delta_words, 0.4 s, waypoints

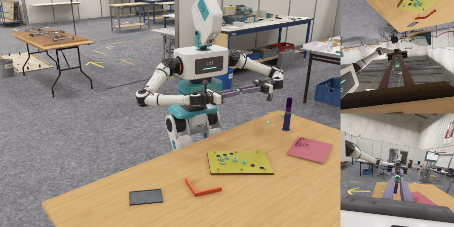R 355 615 1780, 90 0 44, 44 0 -90, 18. L 395 612 1801, -90 0 -44, 44 0 -90, 26. Base. Camera 925, -1 38 92, 100 2 0

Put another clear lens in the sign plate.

R right 0 tipaway 0 close 18 L right 5 away 3 tipaway 0 B500500500
